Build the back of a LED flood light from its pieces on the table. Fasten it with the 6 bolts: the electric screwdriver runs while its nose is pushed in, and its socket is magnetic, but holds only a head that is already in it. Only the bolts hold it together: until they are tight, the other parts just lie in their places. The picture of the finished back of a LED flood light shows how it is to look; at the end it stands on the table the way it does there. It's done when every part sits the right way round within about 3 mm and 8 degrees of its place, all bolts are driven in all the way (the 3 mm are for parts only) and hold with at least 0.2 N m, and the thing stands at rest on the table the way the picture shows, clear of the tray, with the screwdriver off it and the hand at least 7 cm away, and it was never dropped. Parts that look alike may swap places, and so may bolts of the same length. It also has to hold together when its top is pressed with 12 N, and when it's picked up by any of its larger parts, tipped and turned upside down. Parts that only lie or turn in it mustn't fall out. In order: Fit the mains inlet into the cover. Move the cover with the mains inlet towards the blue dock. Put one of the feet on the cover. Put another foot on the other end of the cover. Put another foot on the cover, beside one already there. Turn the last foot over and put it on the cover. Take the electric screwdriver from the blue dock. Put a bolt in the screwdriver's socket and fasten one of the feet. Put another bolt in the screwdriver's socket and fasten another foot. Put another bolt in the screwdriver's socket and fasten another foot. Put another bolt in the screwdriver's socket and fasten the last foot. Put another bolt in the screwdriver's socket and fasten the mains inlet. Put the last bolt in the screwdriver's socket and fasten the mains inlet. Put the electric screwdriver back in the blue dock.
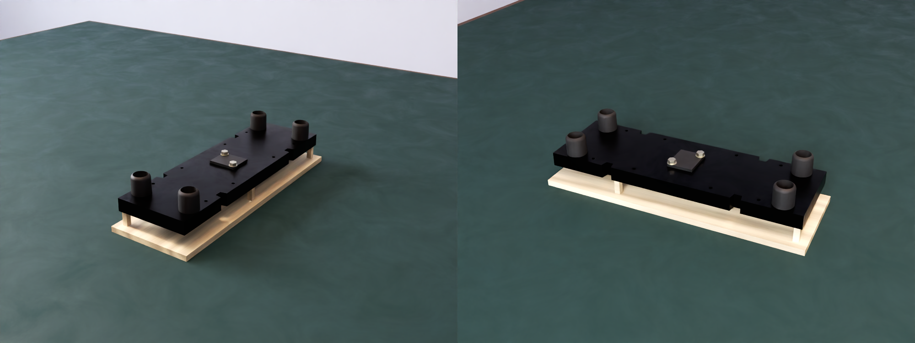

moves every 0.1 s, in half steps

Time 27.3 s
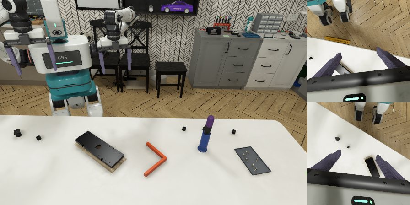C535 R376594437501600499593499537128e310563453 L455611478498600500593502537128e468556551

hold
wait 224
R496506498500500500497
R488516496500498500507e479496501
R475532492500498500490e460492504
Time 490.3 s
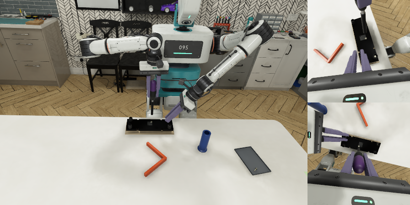C535 R503625443499600500401499489031e431573456 L523656433440580495505510599014e615549450

L584472447469550483500e596534511
L588474443469552483500
L588474443471554483500
L586476447471554481500
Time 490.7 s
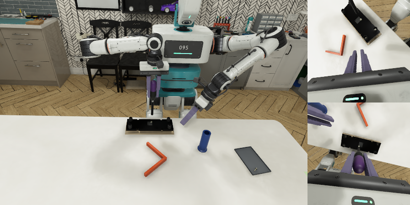C535 R503625443499600500401499489031e431574456 L542650421449586496544530585014e634556453

L588480449473556481500
L590488449475558481500e530514509
L594496447477558483500
L594504445477560483500
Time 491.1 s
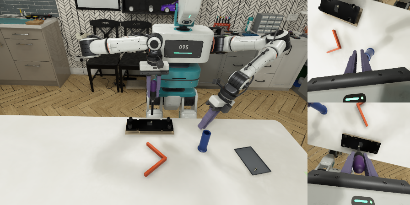C535 R503625443499600500401499489031e431573456 L565646407461592498581536546014e641560455

L592512445479562481500e506520498
L588516445481562481500
L586520449483562481500
L586526451485562481503
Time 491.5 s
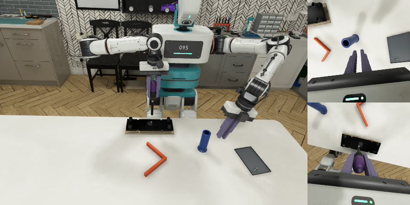C535 R503625443499600500401499489031e431574456 L584649395473596500596527500014e643565454

L584532449487562482500e486524486
L584538449489562482500
L584540449491560484500
L586540449493560484503
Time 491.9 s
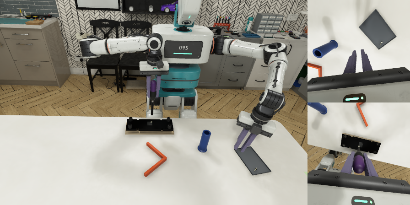C535 R503625443499600500401499489031e431574456 L603656384486599502588514455017e640573451

L588540451495562482496e471534479
L577542457495556484500
L557546466496544488500
L535550477498528492500
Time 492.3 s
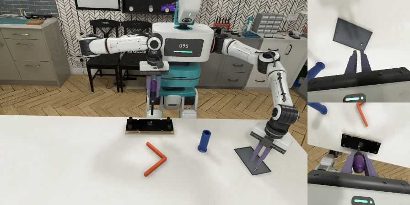C535 R503625443499600500401499489031e431573456 L619665375497600504564505423013e633581446

L512540486
L500528494
hold
hold
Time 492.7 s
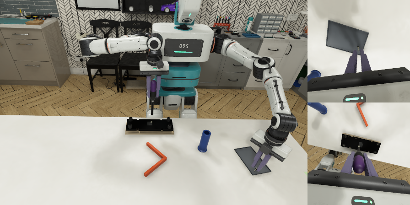C535 R503625443499600500401499489031e431573456 L620672373499600504560503420013e630586445

hold
hold
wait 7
L502502502
L506504504
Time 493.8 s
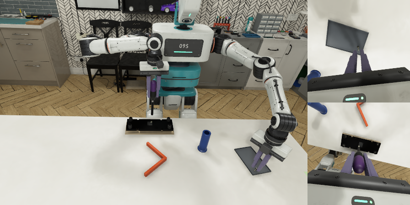C535 R503625443499600500401499489031e431573456 L620672373499600503560503420013e630586445

L508506506
L508506506
L508506506
L508506506
